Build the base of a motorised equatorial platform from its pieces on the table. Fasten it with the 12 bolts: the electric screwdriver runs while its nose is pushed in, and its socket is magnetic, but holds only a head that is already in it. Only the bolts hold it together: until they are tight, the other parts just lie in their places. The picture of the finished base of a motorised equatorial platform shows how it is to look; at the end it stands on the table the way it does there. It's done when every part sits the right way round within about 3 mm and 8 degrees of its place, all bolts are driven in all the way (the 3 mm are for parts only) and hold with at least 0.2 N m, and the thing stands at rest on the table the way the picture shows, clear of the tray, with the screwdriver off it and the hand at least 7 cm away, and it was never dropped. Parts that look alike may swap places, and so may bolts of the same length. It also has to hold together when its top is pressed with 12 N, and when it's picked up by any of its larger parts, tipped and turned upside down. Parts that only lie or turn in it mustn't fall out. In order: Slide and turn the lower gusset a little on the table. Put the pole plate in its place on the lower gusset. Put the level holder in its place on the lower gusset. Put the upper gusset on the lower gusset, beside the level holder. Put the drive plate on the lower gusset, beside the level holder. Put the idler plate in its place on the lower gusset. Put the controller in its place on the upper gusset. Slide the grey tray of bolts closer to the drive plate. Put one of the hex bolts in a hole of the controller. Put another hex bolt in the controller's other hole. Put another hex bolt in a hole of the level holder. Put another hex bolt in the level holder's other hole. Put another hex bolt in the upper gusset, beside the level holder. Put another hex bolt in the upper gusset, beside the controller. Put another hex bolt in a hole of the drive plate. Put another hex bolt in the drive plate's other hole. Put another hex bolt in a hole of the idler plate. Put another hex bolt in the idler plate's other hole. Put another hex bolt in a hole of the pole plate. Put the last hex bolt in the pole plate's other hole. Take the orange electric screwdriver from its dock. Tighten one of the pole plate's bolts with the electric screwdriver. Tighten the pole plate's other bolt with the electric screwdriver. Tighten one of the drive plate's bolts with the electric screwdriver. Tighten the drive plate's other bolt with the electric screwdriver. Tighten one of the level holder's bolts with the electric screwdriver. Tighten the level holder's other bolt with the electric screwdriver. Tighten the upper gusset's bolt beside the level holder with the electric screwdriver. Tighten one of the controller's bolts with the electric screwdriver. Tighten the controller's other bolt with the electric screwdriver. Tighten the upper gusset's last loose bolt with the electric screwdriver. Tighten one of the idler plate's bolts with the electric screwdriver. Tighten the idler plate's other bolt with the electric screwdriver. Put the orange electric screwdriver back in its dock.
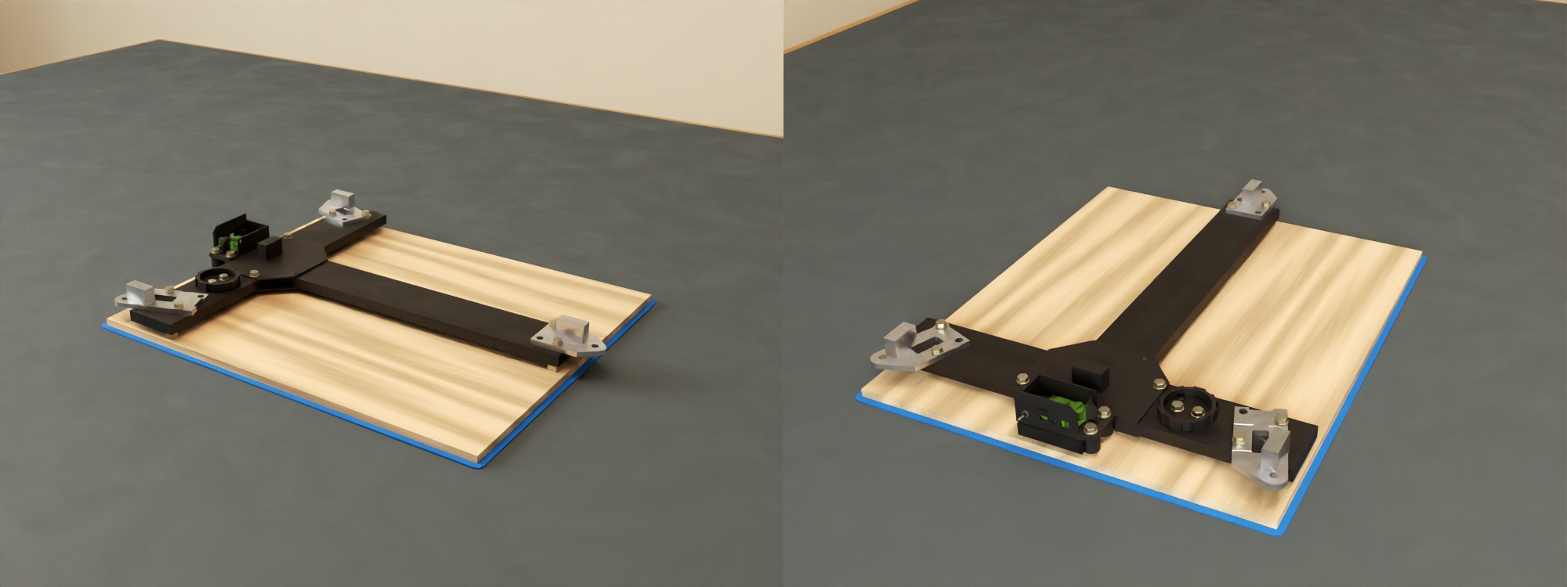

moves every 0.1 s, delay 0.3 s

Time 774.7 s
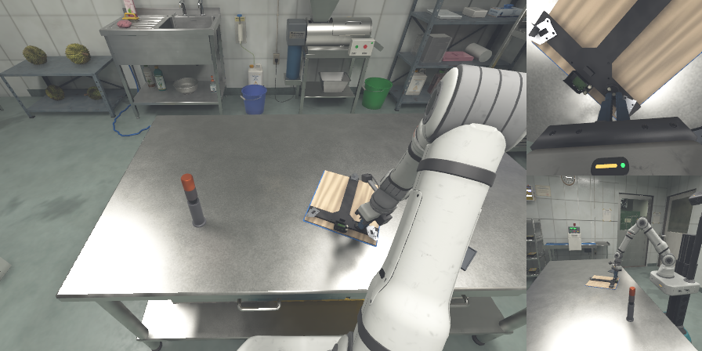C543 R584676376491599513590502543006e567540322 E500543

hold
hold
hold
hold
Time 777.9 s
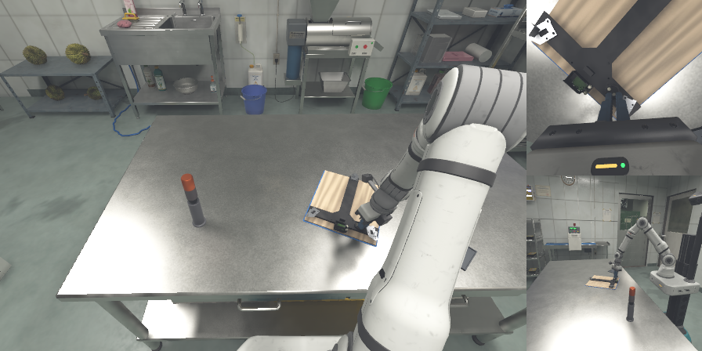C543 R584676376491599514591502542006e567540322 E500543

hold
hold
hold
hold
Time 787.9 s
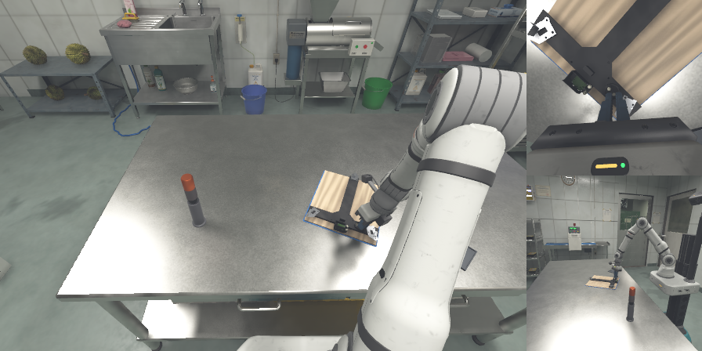C543 R584676376491599513591502542006e567540322 E500543

hold
hold
hold
hold
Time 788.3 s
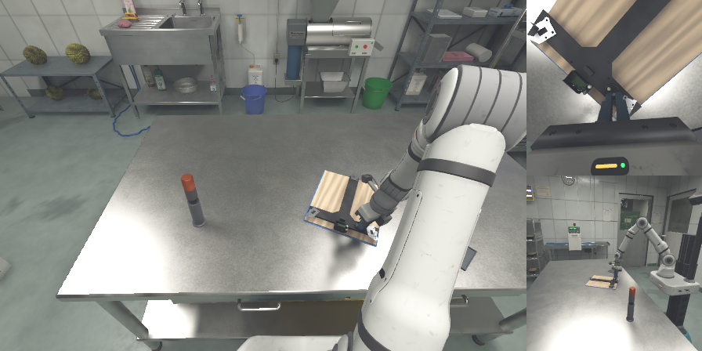C543 R584676376491599513591502542006e567540322 E500543

hold
hold
hold
hold
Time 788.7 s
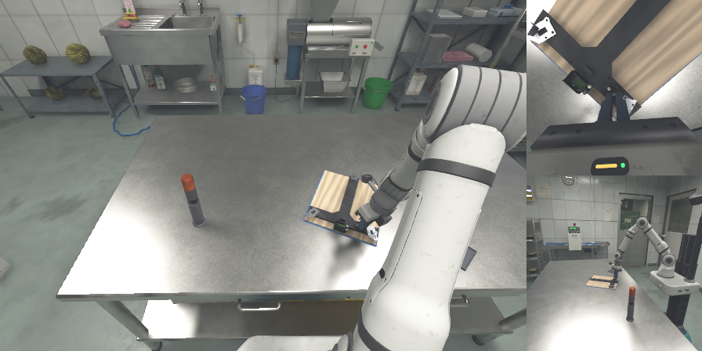C543 R584676376491599513591502542006e567540322 E500543

hold
hold
hold
hold
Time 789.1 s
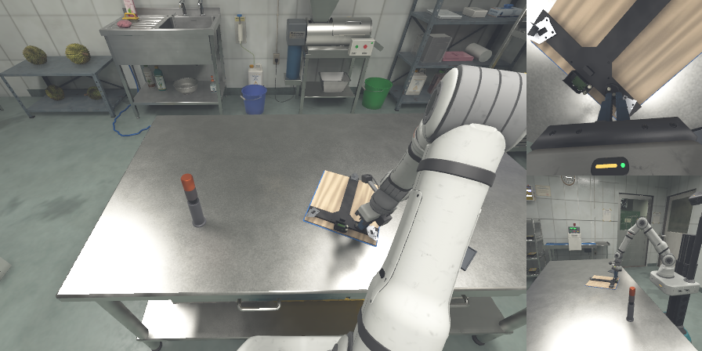C543 R584676376491599513591502542006e567540322 E500543

hold
hold
hold
hold
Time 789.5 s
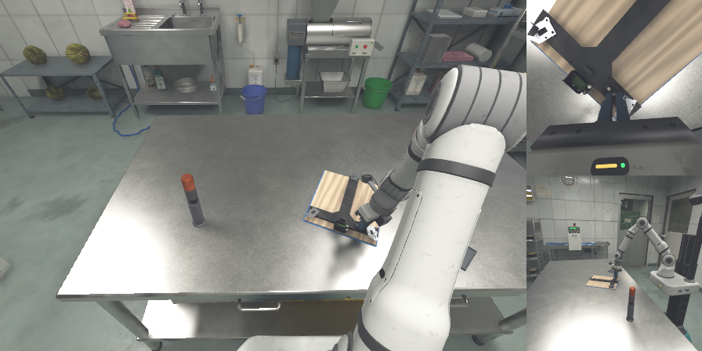C543 R584676376491599513591502542006e567540322 E500543

hold
hold
hold
hold
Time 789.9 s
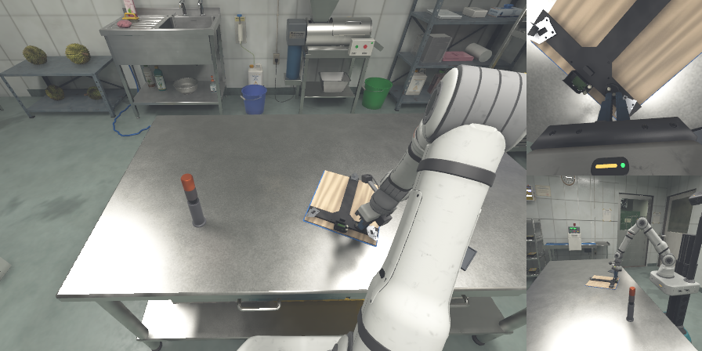C543 R584676376491599513591502542006e567540322 E500543

hold
hold
hold
hold
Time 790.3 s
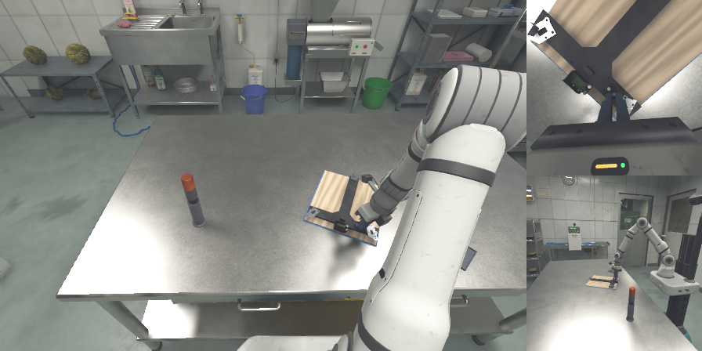C543 R584676376491599513591502542006e567540322 E500543

R500500500500500500505
hold
hold
hold
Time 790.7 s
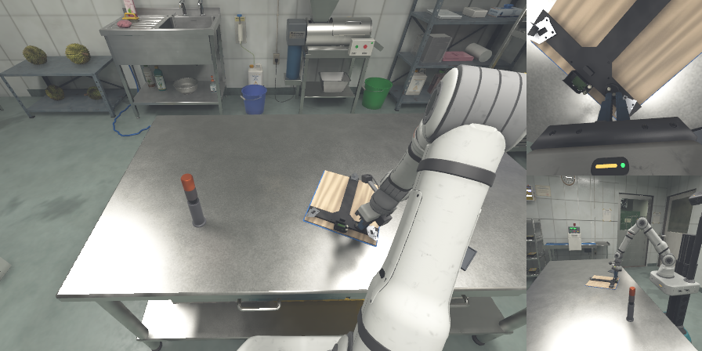C543 R584676376491599513591502542006e567540322 E500543

hold
hold
hold
hold
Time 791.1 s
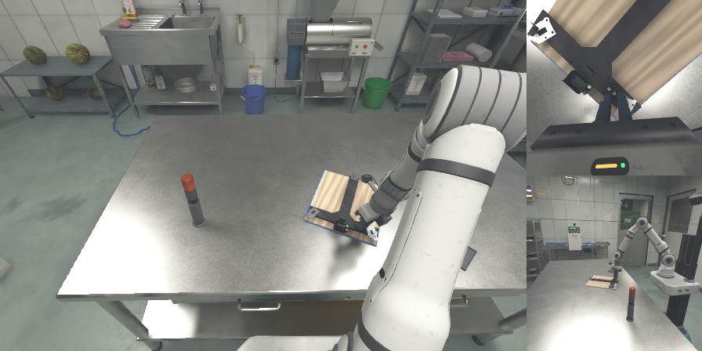C543 R584677376491599513591502542011e567540322 E500543

hold
hold
hold
hold
